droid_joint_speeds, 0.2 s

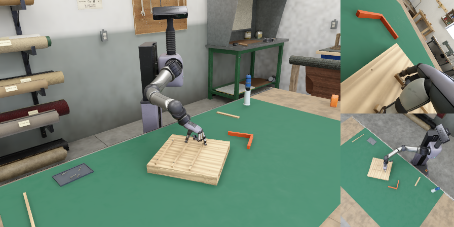R joints 122 120 72 64 -83 -64 -44, 224 -683 49, 0 0 -100, 97 -26 0, 59, tips 13 -11 103, 13 85 105, 5 37 63, -9 34 56. Torso joints 680. Base. Camera 243 -1834 654, -11 92 -37, 99 10 -4

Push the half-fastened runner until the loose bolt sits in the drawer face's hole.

[0.00, 0.00, 0.00, 0.00, 0.00, 0.00, 0.00, 0.45, -0.005, 0.003, -0.002, 0.000, 0.000, 0.000, 0.000, 0.000, 0.000, 0.000, 0.000, 0.000, 0.000, 0.000, 0.000, 0.00]
